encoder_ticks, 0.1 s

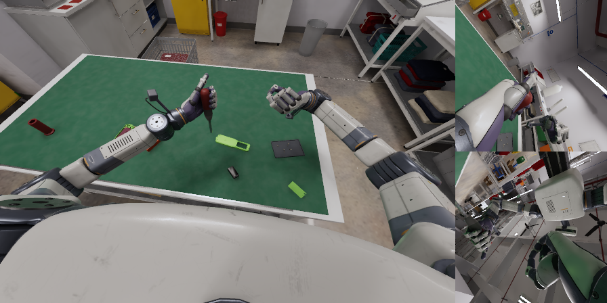R joints 54 33 -62 69 -7 91 -19, 536 -55 345, 19 87 46, -98 19 5, 0, tips 18 41 106, 19 53 108, 6 45 62, -10 43 56, -22 41 51. L joints 19 52 -39 117 132 -1 24, 524 95 312, 14 -97 20, -98 -11 15, 0, tips 67 -95 79, 21 -46 87, 5 -42 83, -11 -37 77, -29 -52 79. Torso joints 725. Base. Head 9 60. Camera 116 10 659, 49 7 -87, 15 -99 0
2665,2419,1347,2829,1972,3080,1827,0,18,41,106,19,53,108,6,45,62,-10,43,56,-22,41,51,2260,2638,1607,3383,3548,2042,2317,0,67,-95,79,21,-46,87,5,-42,83,-11,-37,77,-29,-52,79,725,0,0,2048,2146,2730

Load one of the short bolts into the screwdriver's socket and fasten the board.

2674,2429,1320,2837,1962,3068,1830,0,21,58,93,22,38,97,6,45,62,-10,43,56,-22,41,51,2303,2627,1562,3378,3551,2058,2322,0,64,-96,80,21,-46,81,5,-42,78,-11,-37,74,-29,-51,78,724,0,0,2048,2145,2730
